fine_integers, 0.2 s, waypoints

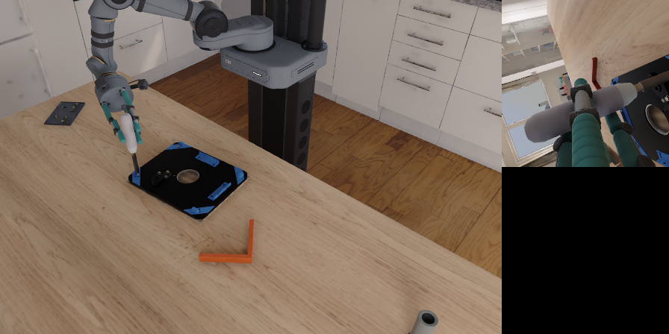R 610 44 934, 33 90 -28, 39 -40 -83, 45. Base. Camera 1132 963 1651, -57 -52 -64, -67 74 0
60963,4354,93411,-18945,-1646,-6044,4456,0,0,0

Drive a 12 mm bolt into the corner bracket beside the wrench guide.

60968,4334,93313,-18945,-1649,-6053,3028,-1,5,0
